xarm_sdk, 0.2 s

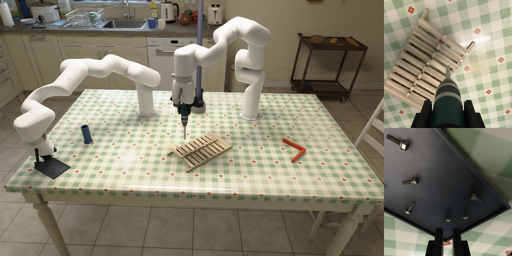R 550 -732 42, -31 -9 -95, 27 -96 0, 10. L 442 -62 263, 0 1 -100, -27 -96 -1, 34. Camera 1507 12 891, -82 -3 -57, -4 100 1
right.set_servo_cartesian([550.3, -732.0, 42.4, -180.0, 19.1, 15.9])
right.set_gripper_position(97)
left.set_servo_cartesian([442.3, -61.6, 263.0, -179.6, 0.2, -15.7])
left.set_gripper_position(328)

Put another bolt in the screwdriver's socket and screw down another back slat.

right.set_servo_cartesian([550.4, -732.0, 37.6, -180.1, 19.1, 15.9])
left.set_servo_cartesian([442.3, -61.6, 264.1, -179.6, 0.1, -15.7])
left.set_gripper_position(3)
